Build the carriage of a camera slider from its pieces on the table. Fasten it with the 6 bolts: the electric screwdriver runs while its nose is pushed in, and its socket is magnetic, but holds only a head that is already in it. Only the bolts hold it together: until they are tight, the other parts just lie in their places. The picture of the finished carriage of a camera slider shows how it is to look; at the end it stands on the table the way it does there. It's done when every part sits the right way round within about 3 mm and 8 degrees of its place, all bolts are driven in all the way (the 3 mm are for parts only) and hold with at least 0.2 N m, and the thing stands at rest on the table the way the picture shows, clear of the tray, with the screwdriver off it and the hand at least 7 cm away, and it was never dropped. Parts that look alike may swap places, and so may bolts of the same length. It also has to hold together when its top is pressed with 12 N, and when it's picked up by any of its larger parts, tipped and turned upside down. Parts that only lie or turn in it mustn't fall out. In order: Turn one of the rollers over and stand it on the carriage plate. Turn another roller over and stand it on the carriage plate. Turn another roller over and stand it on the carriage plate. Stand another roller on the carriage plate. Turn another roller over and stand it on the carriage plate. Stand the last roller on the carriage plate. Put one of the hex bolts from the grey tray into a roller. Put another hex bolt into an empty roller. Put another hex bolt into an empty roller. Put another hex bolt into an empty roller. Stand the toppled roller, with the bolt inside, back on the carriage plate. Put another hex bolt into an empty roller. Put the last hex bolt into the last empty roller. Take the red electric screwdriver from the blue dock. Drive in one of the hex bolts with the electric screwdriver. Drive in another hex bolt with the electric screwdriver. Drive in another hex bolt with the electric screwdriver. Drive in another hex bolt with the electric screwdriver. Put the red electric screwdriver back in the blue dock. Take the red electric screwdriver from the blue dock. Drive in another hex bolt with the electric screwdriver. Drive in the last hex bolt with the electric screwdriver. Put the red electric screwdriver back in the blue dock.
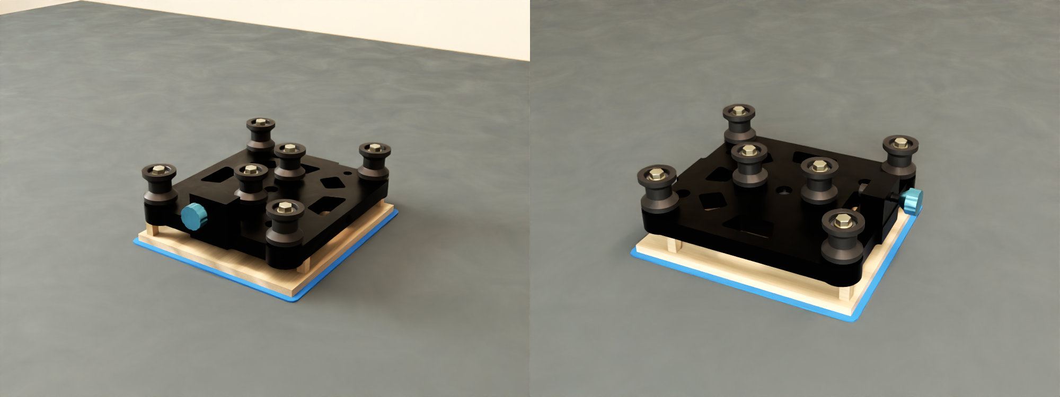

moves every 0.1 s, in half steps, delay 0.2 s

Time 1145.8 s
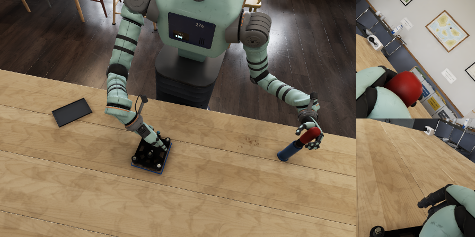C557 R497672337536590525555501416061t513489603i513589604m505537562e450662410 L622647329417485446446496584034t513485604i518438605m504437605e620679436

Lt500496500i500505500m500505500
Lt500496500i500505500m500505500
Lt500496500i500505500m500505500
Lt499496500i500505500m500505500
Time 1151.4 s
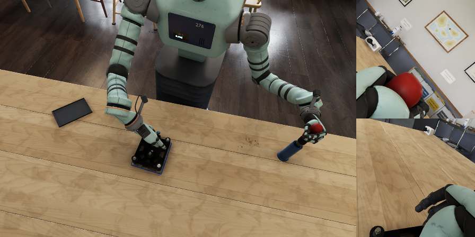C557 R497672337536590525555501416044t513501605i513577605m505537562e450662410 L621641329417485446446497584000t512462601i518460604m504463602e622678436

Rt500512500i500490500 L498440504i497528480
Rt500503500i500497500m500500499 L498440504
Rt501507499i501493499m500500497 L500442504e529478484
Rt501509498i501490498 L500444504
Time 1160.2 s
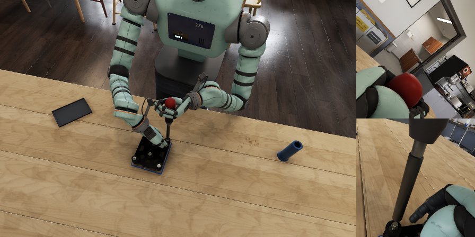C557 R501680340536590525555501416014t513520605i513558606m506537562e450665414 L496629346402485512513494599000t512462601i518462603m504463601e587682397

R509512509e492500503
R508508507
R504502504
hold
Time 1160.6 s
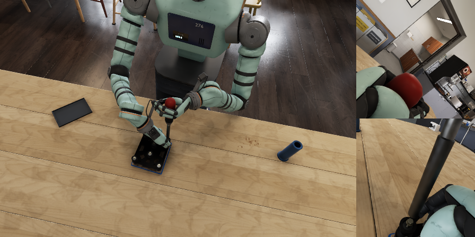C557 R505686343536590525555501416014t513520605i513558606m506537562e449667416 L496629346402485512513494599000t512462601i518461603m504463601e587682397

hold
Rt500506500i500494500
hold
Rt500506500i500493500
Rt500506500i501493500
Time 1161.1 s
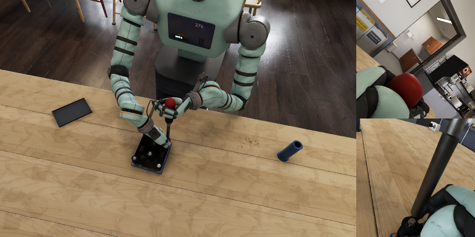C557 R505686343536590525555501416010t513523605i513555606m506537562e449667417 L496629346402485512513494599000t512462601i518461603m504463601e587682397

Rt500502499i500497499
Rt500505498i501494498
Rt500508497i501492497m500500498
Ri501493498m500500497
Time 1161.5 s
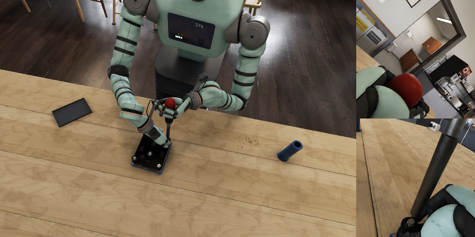C557 R505686343536590525555501416006t513526605i513552606m506537562e449667417 L496629346402485512513494599000t512462601i518461603m504463601e587682397

Rt501508498i501492498
Rt501509498i501491497m500500497
R502498502t501510497i502490496
Rt501511497i502489496m500500497
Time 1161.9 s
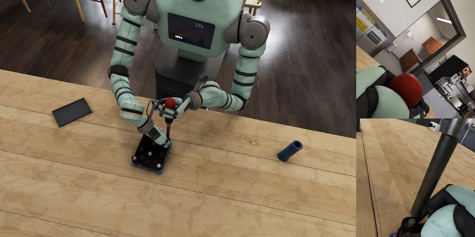C557 R505686343536590525555501416004t513527604i513551606m506537559e449667417 L496629346402485512513494599000t512462601i518461603m504463601e587682397

Ri502490497
Rm500500497
hold
Rm500500498
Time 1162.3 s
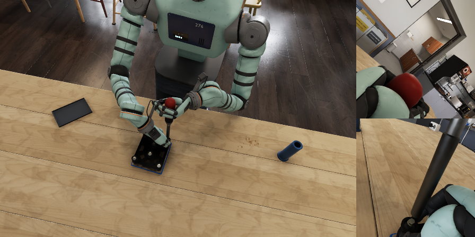C557 R505686343536590525555501416004t513527604i514550605m506537556e449667417 L496629346402485512513494599000t512462601i518461603m504463601e587682397

Rm500501498
hold
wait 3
Rt502511497
hold
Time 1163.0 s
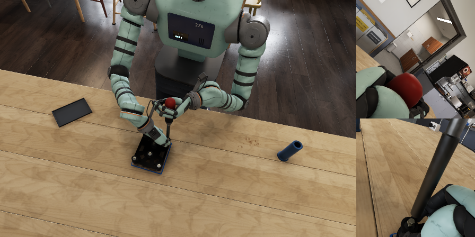C557 R505686343536590525555501416004t513527604i514550605m506538553e449667417 L496629346402485512513494599000t512462601i518461603m504463601e587682397

hold
hold
hold
L500498502
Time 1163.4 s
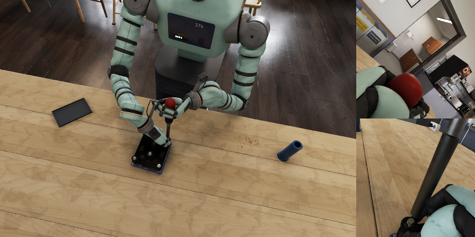C557 R505686343536590525555501416004t513527604i514550606m506538553e449667417 L496629346402485512513494599000t512462601i518461603m504463601e587682397

L500502502
L500504502
L502506502
L502506502
L502506502
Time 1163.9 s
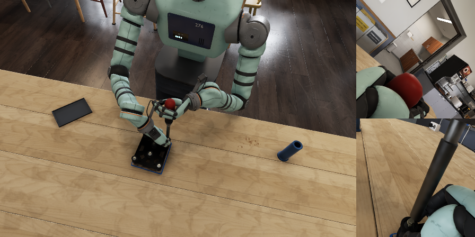C557 R505686343536590525555501416004t513527604i514550606m506538553e449667417 L495630346402485512513494599000t512462601i518462603m504463601e587682397

L500504502
L500502502
L500500502
L502500502
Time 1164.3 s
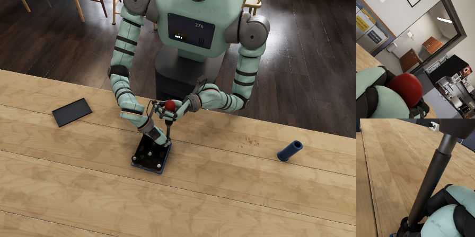C557 R505686343536590525555501416004t513527604i514550606m506538553e449667417 L496632346402485512513494599000t512462601i518462603m504463601e588683398

L502502502
hold
L500500502
L500502502
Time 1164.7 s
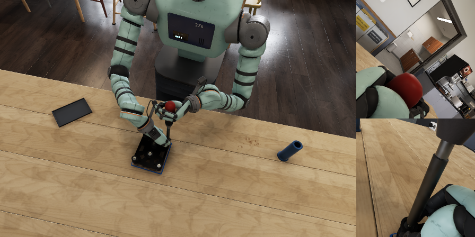C557 R505686343536590525555501416004t513527604i514550606m506538553e449667417 L496633346402485512513494599000t512462601i518461603m504463601e589683399

hold
L502502500
L502502500
L502502502
L500504502
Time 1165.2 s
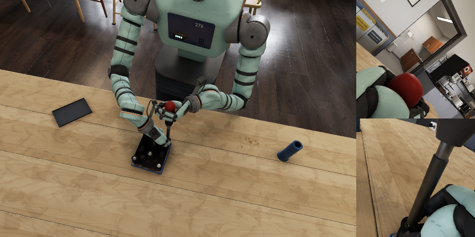C557 R505686343536590525555501416004t513527604i514550606m506538553e449667417 L496634346402485512513494599000t512462601i518461603m504463601e589683399

hold
hold
L502500502
hold
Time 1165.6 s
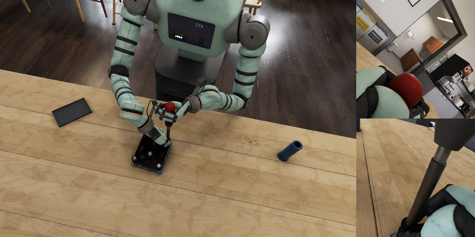C557 R505686343536590525555501416004t513527605i514550606m506538553e449667417 L496634346402486512513494599000t512462601i518461603m504463601e589683399

L500502502
hold
hold
Rt502511497
L502502500
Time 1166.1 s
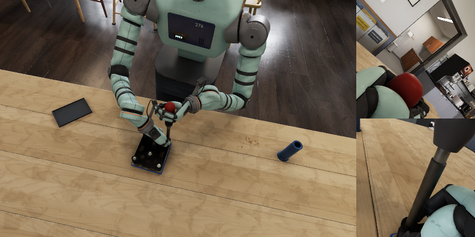C557 R505686343536590525555501416004t513527605i514550606m506538553e449667417 L496635346402486512513494599000t512462601i518461603m504463601e589683399

hold
L500502500
hold
L500502502
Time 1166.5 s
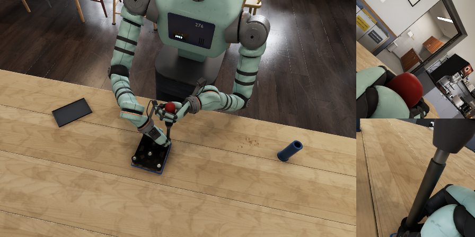C557 R505686343536590525555501416004t514527605i514550606m506538553e449667417 L496635346402486512513494599000t512462601i518461603m504463601e590683399

hold
hold
L500502502
hold
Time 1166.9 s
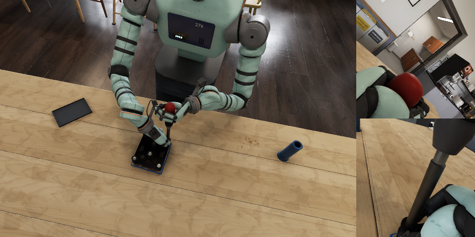C557 R505686343536590525555501416004t514527605i514550606m506538553e449667417 L496635346402486512513494599000t512462601i518461603m504463601e590683399

L502502502
hold
L500502500
hold
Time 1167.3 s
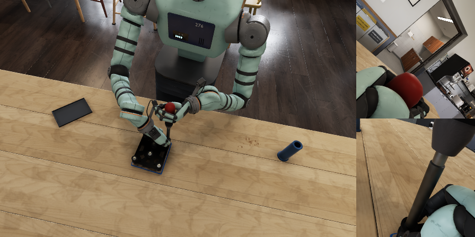C557 R505686343536590525555501416004t514527605i514550606m506538553e449667417 L496635346402486512513494599000t512462601i518461603m504463601e590683399

L500502502
hold
L502502502
hold
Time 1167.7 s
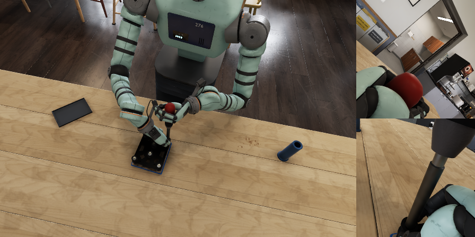C557 R505686343536590525555501416004t514527605i514550606m506538553e449667417 L496636346402486512513494599000t512462601i518461603m504463601e590683399

L500502502
hold
R500498502 L500502500
hold
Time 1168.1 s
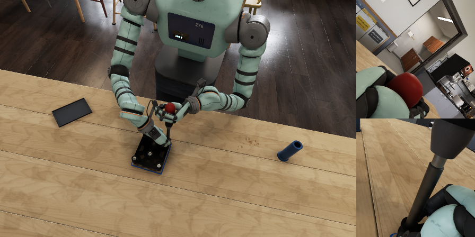C557 R505686343536590525555501416004t514527605i514550606m506538553e449667417 L496636346402486512513494599000t512462601i518461603m504463601e590683400

L500502502
L500502502
L500502502
hold
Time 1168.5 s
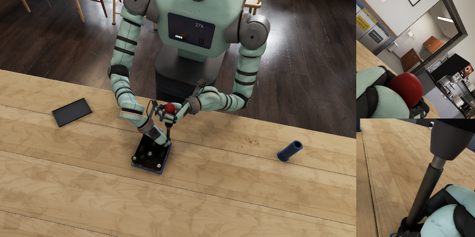C557 R505686343536590525555501416004t514527605i514550606m506538553e449667417 L496636346402486512513494599000t512462601i518461603m504463601e590683400

L500504502
hold
hold
hold
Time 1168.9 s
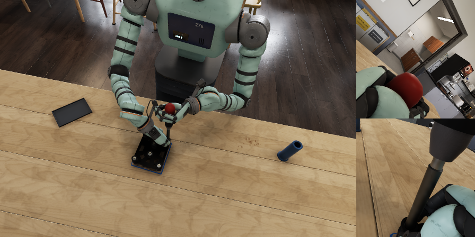C557 R505686343536590525555501416004t514527605i514550606m506538553e449667417 L496637346402486512513494599000t512462601i518461603m504463601e590683400

Rt500509497i501490497 Lt505476484i498513492m500501500
L500500502
Lt505477487i498515493
Ri501490496 Lt505480488i498516490
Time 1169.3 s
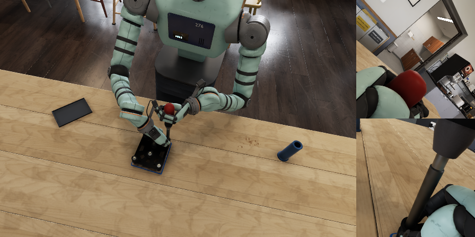C557 R505686343536590525555501416001t514529604i514549605m506538553e449667417 L496637346402486513513495599000t512455597i517468599m504469597e590683400

hold
Li498517488
hold
Lt506480487
hold
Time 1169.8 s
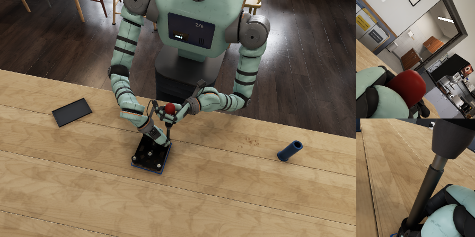C557 R505686343536590525555501416001t513529604i513549605m506538553e449667417 L496637346402485512513494599000t512455598i517468600m504469598e590683400

hold
hold
hold
hold
hold
hold
hold
Lt506480488
hold
hold
hold
hold
Li498517489
hold
Li498517488
Li498518487
hold
Li498517488
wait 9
Lt507480488
hold
L500498502
Rt500506498i501494498m500499501 L500496502
Rt500499499i500501499m500499505 L500494502
R498494500t499493500i499508500m500500507 L500490502
R496490500t499491500i499510500m499501506 L500484502i498518488
R490482497t500492501m499500505 L500478504
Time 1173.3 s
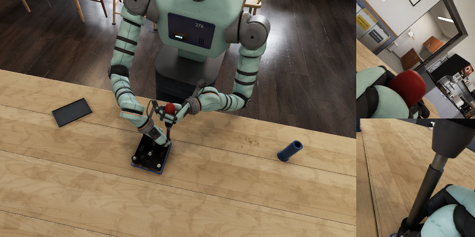C557 R505686343536590525555501416001t513529604i513549605m506537553e449667417 L496637346402485512513494599000t512456598i517468600m504469598e590683400

R487474493t500496500i500503500m500499503 L500476504i498518487
R481466492t500499500 L498476504t507481489i498519486
R472462494 L492478503
R464462499502502500500 L479482506t507481488e485492483
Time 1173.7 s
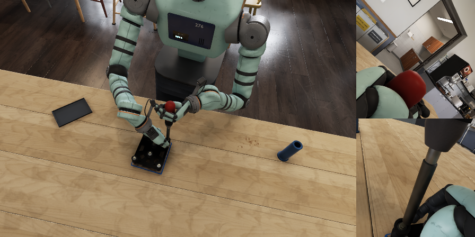C557 R503683342536590525555501416015t513520604i513558605m505537562e448665415 L496633346402485512513494599000t512455598i517467601m504469598e589683399

R459464505502502502500 L469486512e484490477
R451472510502500502500 L457490515500500498500e478490476
R445482514 L447494516e470490474
R443494516500498500500 L440494517500500498500e468486473
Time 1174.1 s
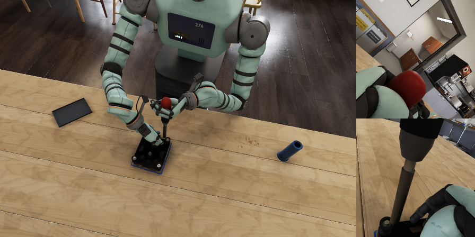C557 R496675341536590525554502416014t513520604i513558605m505537562e442661414 L492630347402485512513494599000t512456598i517468600m504469598e585682396

R444508518 L440496517t507481489e468486473
R453514516498498500500 L451496514502500498500e472486476
R463516515498500498500 L461496513e478488478
R477510512 L475496510e487488481
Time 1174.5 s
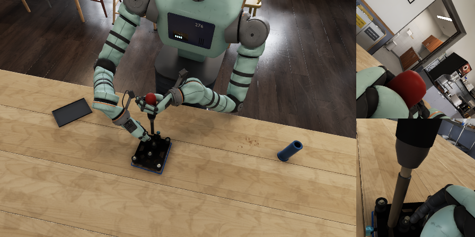C557 R483674344535590526554502416014t513520604i513558605m505537562e435660418 L479630350402485512513494599000t512456598i517468600m504469598e578679391

R489506509 L488496505
Le501494488
L502496502
hold
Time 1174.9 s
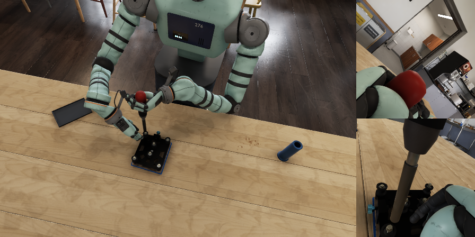C557 R478677346537590525554501416014t513520604i513558605m505537562e433662422 L473630351402486512513492599000t512456598i517468600m504469598e575677388

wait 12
Li498518486
hold
Li498518487
Li498517488
hold
Li498519486
hold
hold
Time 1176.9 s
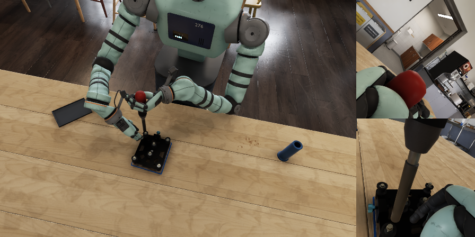C557 R477678346536590525554501416014t513520604i513558605m505537562e433662422 L472630351402486512513492599000t512456598i516469599m504469598e575677387

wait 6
Li498519485
hold
hold
Li498517487
hold
R504502504
R508508507
R513520511
R517530515
R519526516
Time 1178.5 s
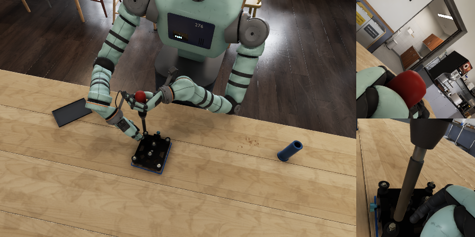C557 R478679347536590525554501416014t513520604i513558605m505537562e433663423 L472630351402486512513492599000t512456598i516470599m504469598e575677387

R517520511
R511512507
R506506506
R504500504
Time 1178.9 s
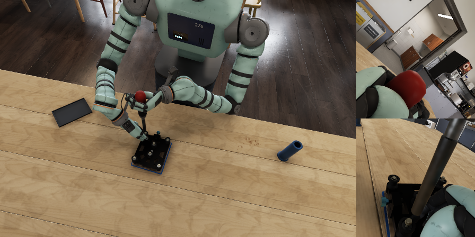C557 R482685349536590525554501416014t513520604i513558605m505537562e435667426 L472630351402486512513492599000t512456598i516470599m504469598e575677387

hold
Lt508481489i498517488
Rt500504500i500496500
Li498518487
Rt500504500i500496500 Li498519485
Rt500503500i500496500
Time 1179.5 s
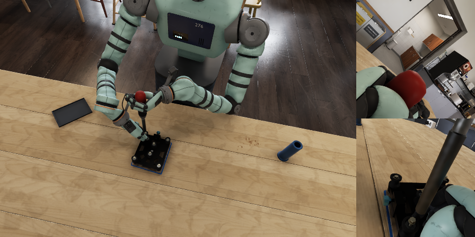C557 R482686350536590525554501416013t513521604i513557605m505537562e436668426 L472630351402486512513492599000t512456598i517468600m504469598e575677387

Rt500503500i500496500
Rt500503500 Li498517488
Rt500501500
Rt500505499i501494498m500500499 Li498518487
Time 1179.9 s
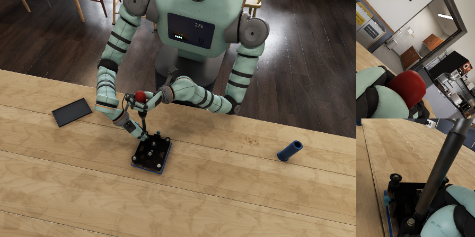C557 R482686350536590525554501416007t513525604i513553605m505537562e436667426 L472630351402486512513492599000t512456598i516470599m504469598e575677387

Rm500500497 Li498519485
Rt500507498i501493498
Rm500500497
Rt501507498m500500497 Li498517487
hold
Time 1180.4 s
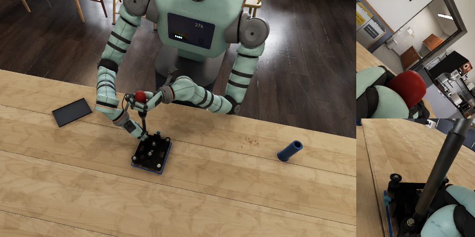C557 R482686350536590525554501416005t513526604i513551605m506537560e436667426 L472630351402486512513492599000t512456598i516470599m504469598e575677387

Rm500500498
Ri501493498
Rt500507498i501492498m500500498
Rt500509498i501491498
Rt501510497i502490497m500500498
hold
Rm500501498
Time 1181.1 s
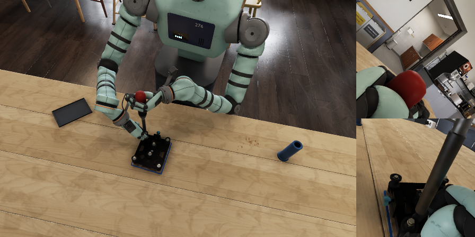C557 R482686350536590525554501416005t513526604i513551605m506537555e436667426 L472630351402486512513492599000t512456598i516470599m504469598e575677387

hold
Ri501491497
hold
hold
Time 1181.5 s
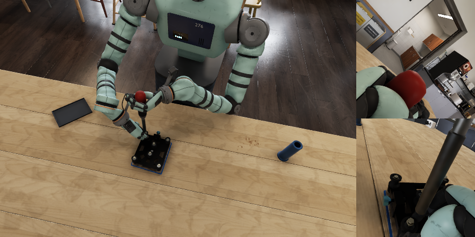C557 R482686350536590525554501416005t513527604i514550605m506538553e436667426 L472630351402486512513492599000t512456598i516470599m504469598e575677387

Li498517488
hold
Li498518487
hold
Li498519485
hold
L502498502e505496492
L502502504i498517488e509494489
L502504506i498517488
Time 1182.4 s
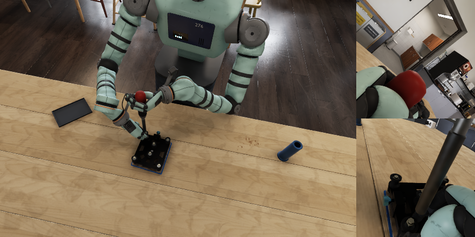C557 R482686350536590525554501416004t513527604i513550605m506538553e436667426 L472630351402486512513492599000t512456598i516469599m504469598e575677387

L502506506i498518487e511498493
L502506506i498519485
L502506506
L502506506
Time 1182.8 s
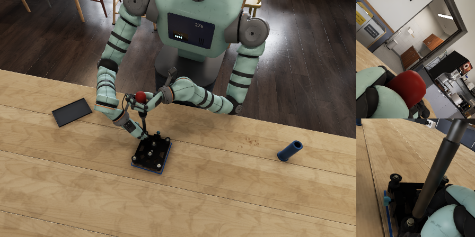C557 R482686350536590525554501416004t513527604i513550605m506538553e436667426 L472632352402486512513492599000t512456598i517468600m504469598e577677386

L502504504i498517487
L502502502
L502502502
hold
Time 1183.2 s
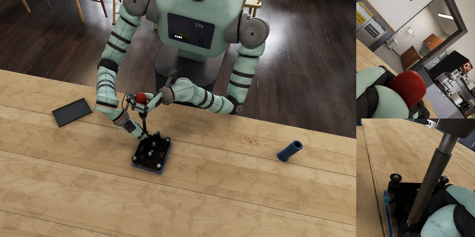C557 R482686350536590525554501416004t513527604i513550605m506538553e436667426 L473633353402486512513492599000t512456598i516470599m504469598e577677387

L502500502
L500500502
L500502502
hold
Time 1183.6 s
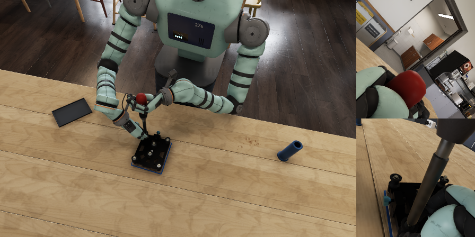C557 R482686350536590525554501416004t513527604i513550605m506538553e436667426 L473634353402486512513492599000t512456598i516470599m504469598e578678388

L502502500
L500502500
L500504500
Rt502509497
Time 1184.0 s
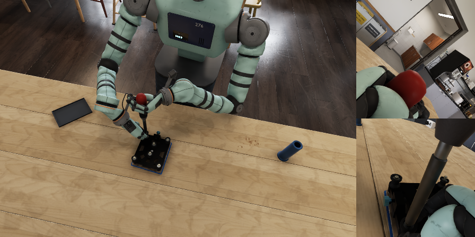C557 R482686350536590525554501416004t513527604i513550605m506538553e436667426 L472635353402486512513492599000t512456598i516470599m504469598e578678388

L502502500
hold
L502502502
Li498517488
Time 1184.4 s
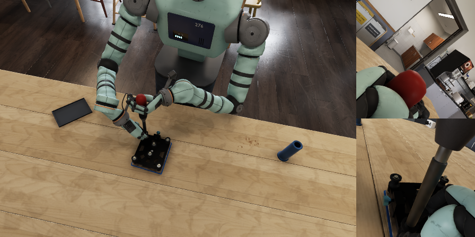C557 R482686350536590525554501416004t513527604i513550605m506538553e436667426 L472636353402486512513492599000t512456598i516470599m504469598e578678388

hold
L502502500i498518487
Li498519486
hold
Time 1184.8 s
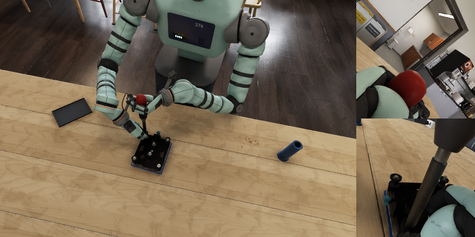C557 R482686350536590525554501416004t513527604i513550605m506538553e436667426 L472636353402487512513492599000t512456598i517468600m504469598e578678388

hold
L502502500
Rt501509498
hold
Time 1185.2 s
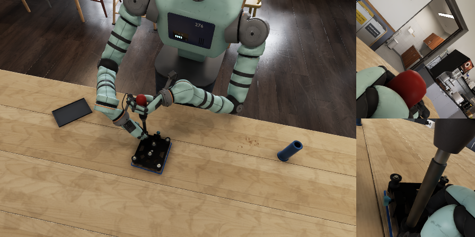C557 R482686350536590525554501416004t514527604i513550605m506538553e436667426 L472636353402487512513492599000t512456598i517468600m504469598e578678388

L502502500i498519485
hold
hold
L502502502i498517487
